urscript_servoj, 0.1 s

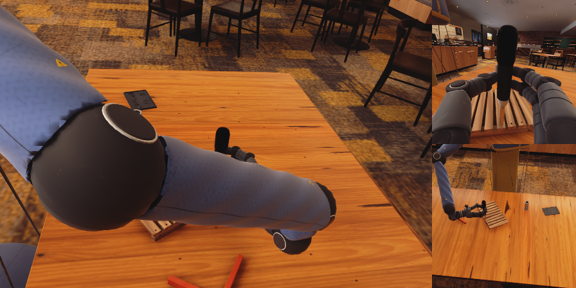R joints 50 58 -80 65 -62 83 87, 667 -410 175, -6 100 2, 100 6 1, 21, tips 0 -22 175, 15 22 177, -15 22 177. Torso joints 856. Base. Camera 274 -962 708, 46 67 -58, 86 -50 10
servoj([0.8645, 1.0177, -1.3965, 1.1430, -1.0743, 1.4414, 1.5130])
rq_move(219)
set_thumb([0.000, -0.022, 0.175])
set_index([0.015, 0.022, 0.177])
set_middle([-0.015, 0.022, 0.177])
set_torso([0.856])
set_base([0.000, 0.000, 0.0000])

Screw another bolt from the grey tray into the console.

servoj([0.8644, 1.0176, -1.3987, 1.1408, -1.0743, 1.4407, 1.5135])
rq_move(244)
set_thumb([0.000, -0.004, 0.167])
set_index([0.015, 0.007, 0.171])
set_middle([-0.015, 0.006, 0.171])
set_base([0.000, 0.000, -0.0006])
